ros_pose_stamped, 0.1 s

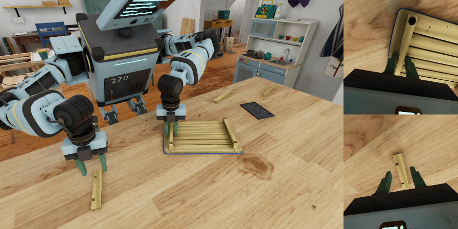R 565 -316 56, 5 -1 -100, 30 95 0, 50. L 524 3 32, 2 -1 -100, 56 83 0, 25. Base. Camera 1020 -321 506, -70 46 -55, 56 83 -1
right_pose: {position: {x: 0.5654, y: -0.3156, z: 0.0558}, orientation: {x: 0.154, y: 0.988, z: -0.004, w: 0.024}}
right_gripper: {position: 0.0499}
left_pose: {position: {x: 0.5236, y: 0.0029, z: 0.0324}, orientation: {x: 0.291, y: 0.957, z: -0.002, w: 0.010}}
left_gripper: {position: 0.0250}
base: {forward: 0.0000, left: 0.0000, turn_left: 0.000}

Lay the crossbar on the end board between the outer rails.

right_pose: {position: {x: 0.5654, y: -0.3156, z: 0.0518}, orientation: {x: 0.154, y: 0.988, z: -0.004, w: 0.024}}
left_pose: {position: {x: 0.5237, y: 0.0029, z: 0.0484}, orientation: {x: 0.291, y: 0.957, z: -0.003, w: 0.010}}
base: {forward: 0.0000, left: 0.0001, turn_left: 0.000}
